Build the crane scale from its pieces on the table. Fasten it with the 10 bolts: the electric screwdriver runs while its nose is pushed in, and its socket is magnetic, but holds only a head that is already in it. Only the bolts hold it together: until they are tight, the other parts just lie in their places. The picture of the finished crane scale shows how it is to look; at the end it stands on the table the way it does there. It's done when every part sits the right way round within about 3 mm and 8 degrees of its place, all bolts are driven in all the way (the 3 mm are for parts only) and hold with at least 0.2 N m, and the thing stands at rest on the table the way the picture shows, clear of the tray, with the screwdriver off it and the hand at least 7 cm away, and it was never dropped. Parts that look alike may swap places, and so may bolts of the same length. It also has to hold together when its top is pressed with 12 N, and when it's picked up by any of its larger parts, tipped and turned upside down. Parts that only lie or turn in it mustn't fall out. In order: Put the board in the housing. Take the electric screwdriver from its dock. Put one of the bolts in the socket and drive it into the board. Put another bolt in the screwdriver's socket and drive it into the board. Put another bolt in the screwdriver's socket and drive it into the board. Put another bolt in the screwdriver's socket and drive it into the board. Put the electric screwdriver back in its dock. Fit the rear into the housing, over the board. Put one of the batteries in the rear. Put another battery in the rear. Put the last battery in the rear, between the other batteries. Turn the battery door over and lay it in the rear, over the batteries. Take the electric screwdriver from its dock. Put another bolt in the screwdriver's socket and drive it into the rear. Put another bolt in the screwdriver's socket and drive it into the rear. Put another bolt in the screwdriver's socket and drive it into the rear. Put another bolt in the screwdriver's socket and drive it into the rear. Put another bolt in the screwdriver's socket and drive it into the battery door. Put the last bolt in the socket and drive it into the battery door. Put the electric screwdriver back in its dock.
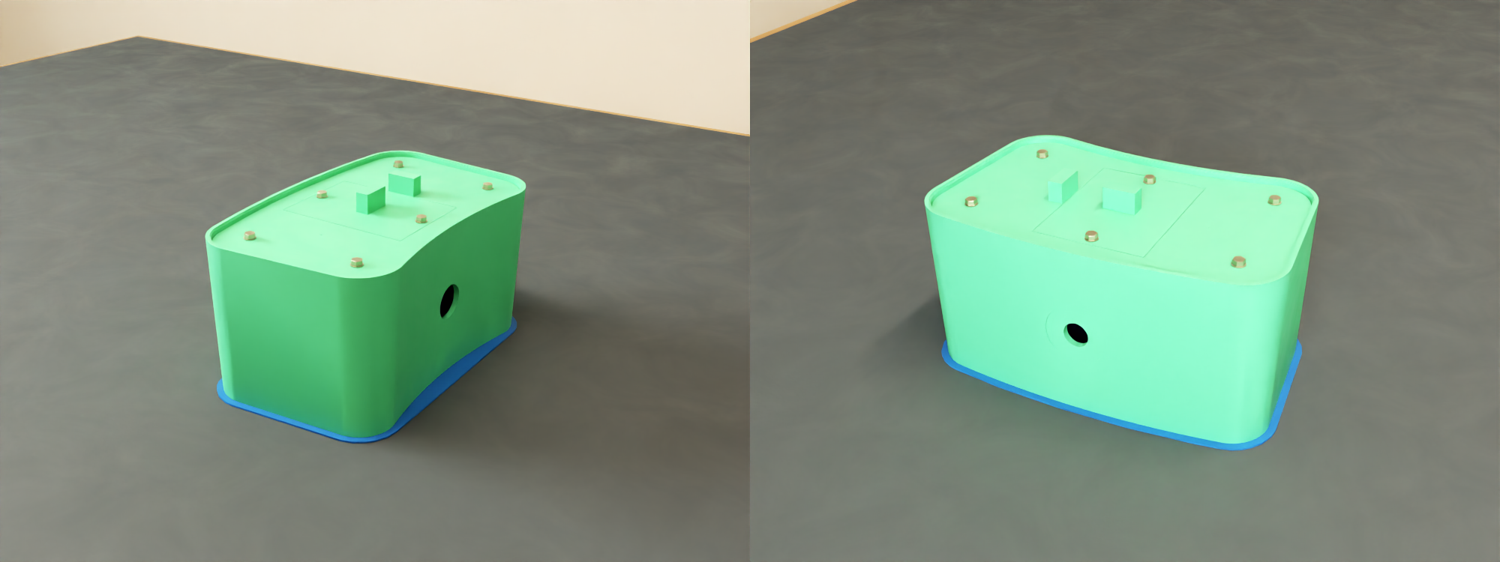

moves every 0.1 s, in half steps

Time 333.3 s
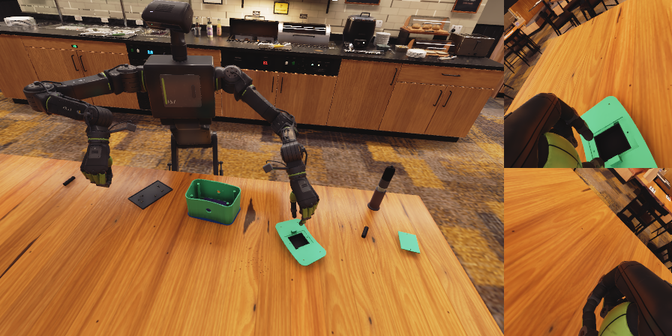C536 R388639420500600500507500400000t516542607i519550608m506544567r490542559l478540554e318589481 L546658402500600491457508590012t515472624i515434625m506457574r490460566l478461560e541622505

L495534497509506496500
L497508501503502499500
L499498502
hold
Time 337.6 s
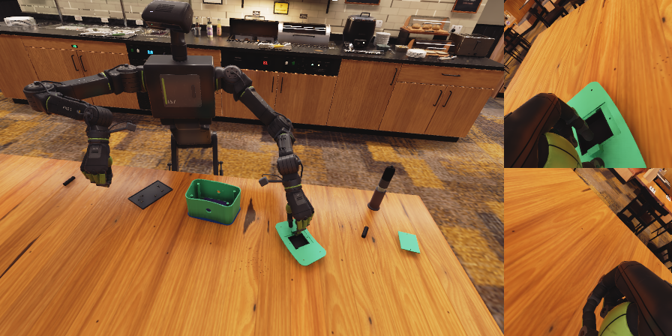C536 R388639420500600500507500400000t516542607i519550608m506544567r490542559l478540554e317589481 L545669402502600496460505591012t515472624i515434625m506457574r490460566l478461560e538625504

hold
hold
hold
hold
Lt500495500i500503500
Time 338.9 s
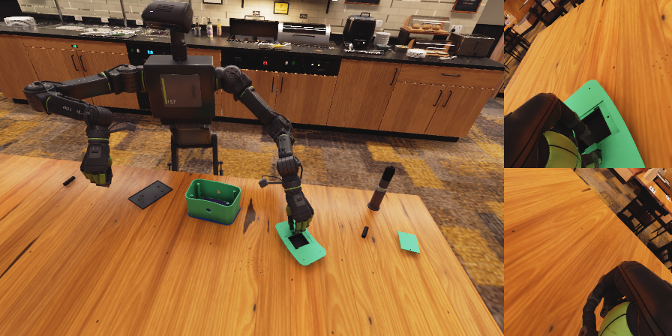C536 R388639420500600500507500400000t516542607i519550608m506544567r490542559l478540554e317589481 L545670402502600496460505591000t515464625i516442625m506457574r490460566l478461560e538625504

Lt500500499
Lt501495498i501504498r500500499l501500499
Lt501491497i501508497m500500497r500500497l501500497
L499500502t501490497i501508497
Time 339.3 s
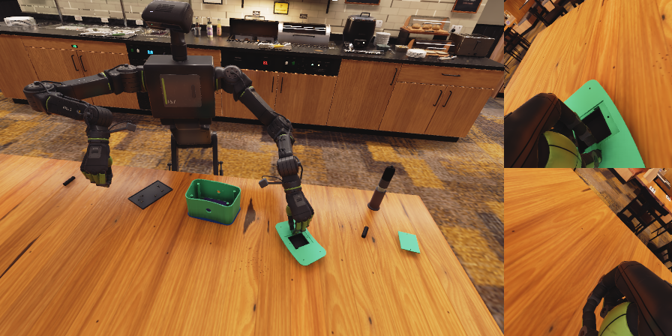C536 R388639420500600500507500400000t516542607i519550608m506544567r490542559l478540554e317589481 L545670402502600496460505591000t515463624i516444625m506457573r490460564l479461558e538625504

Lm500500497r500500497l501500497
Lm500500497r500500497l501500497
Lm500500497
Lm500500497r500500497l500500498
Lm500500497r500500497l500500498
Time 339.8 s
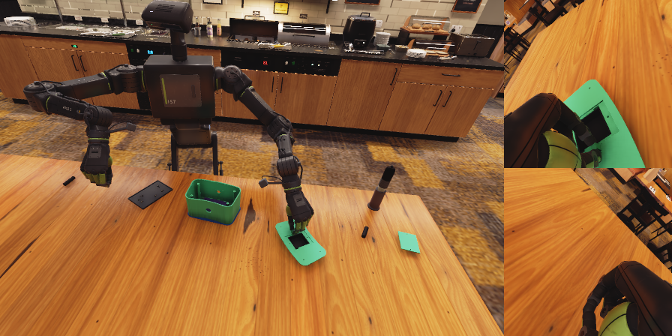C536 R388639420500600500507500400000t516542607i519550608m506544567r490542559l478540554e317589481 L545670402502600496460505591000t515462624i516444625m506456568r490460560l479461554e538625504

Lm500500497l500500498
Lm500500497r500499498l500499498
Lm500500497
Lr499499499
Lm500499498r499499499l500499499
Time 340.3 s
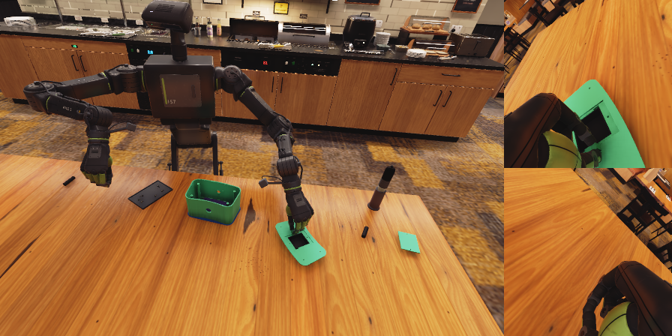C536 R388639420500600500507500400000t516542607i519550608m506544567r490542559l478540554e317589481 L545670402502600496460505591000t515462624i516444625m506456564r490459557l479460552e538625504

hold
Lr500499499l500499499
Lr500499499
Lr500498499
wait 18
L499494502498502499500
L499474502498510499500e515488502
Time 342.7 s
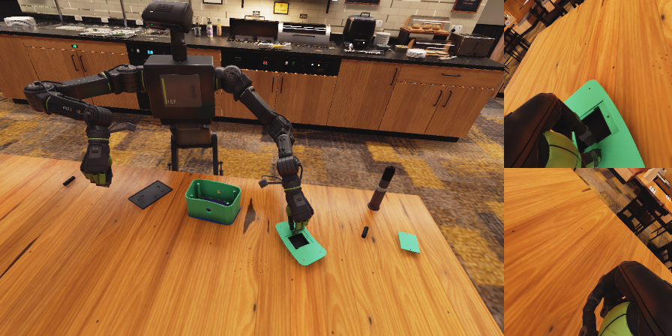C536 R388639420500600500507500400000t516542607i519550608m506544567r490542559l478540554e317589481 L545670402502600495460505591000t515462624i516444625m506455563r490457556l478459551e538625504

Re500496500 L496450502500518500500
L489434507500528500500e520476505
Re500496500 L478428513498534499500
L470438519500536500500e518486508
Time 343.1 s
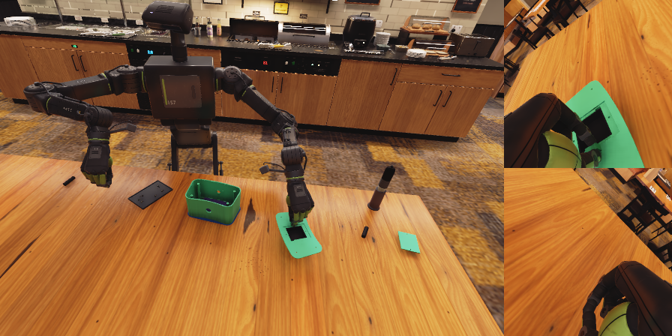C536 R388639420500600500507500400000t516542607i519550608m506544567r490542559l478540554e317590482 L543660403502600495475505597000t515462624i516444625m506455563r490457556l478459551e543620506

Re501494498 L466434515499536502500
L460452520502538501500
L462444517498538499500
L461462519500536500500
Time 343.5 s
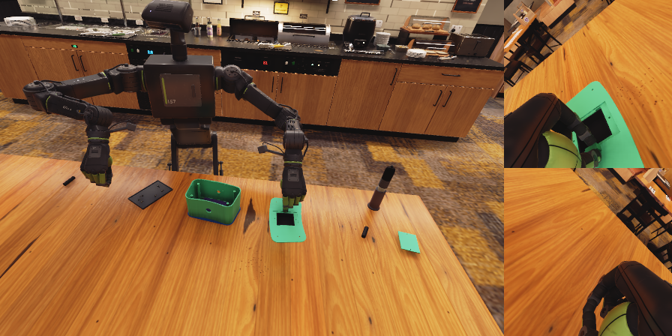C536 R388639420500600500507500400000t516542607i519550608m506544567r490542559l478540554e317589481 L534646407501600495507505600000t515462624i516444625m506455563r490457556l478459551e545616507

L461468519499536502500
L460476520500538500500
L461482519500538500500
L461488519501536503500
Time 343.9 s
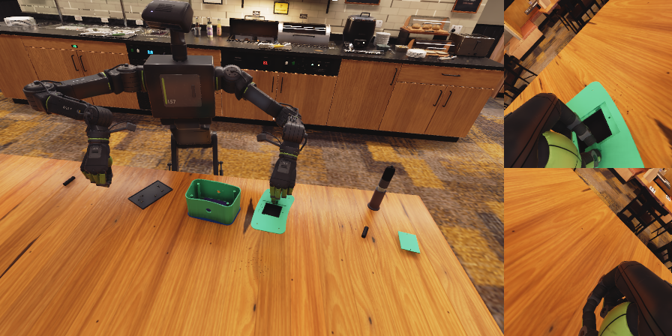C536 R388639420500600500507500400000t516542607i519550608m506544567r490542559l478540554e317589481 L525641411499600494535506593000t515462624i516444625m506455563r490457556l478459551e546615507

L459492518502536501500
L459494518500536500500
L461496519500536500500
L461498519500538500500
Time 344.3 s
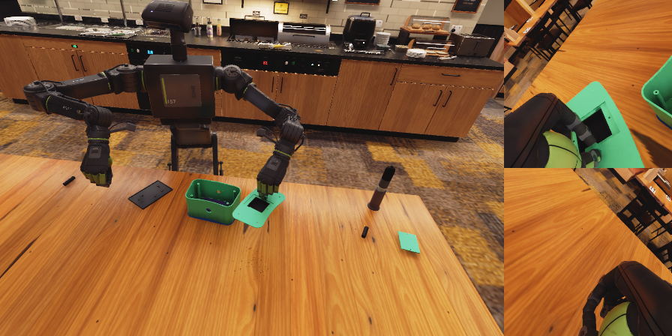C536 R388639420500600500507500400000t516542607i519550608m506544567r490542559l478540554e317589481 L517640415498600495559505580000t515462624i516444625m506455563r490457556l478459551e545615506

L461498519499538502500i501509497
L461496519501536503500
L462496517502536501500t502492498
L461496519500536500500
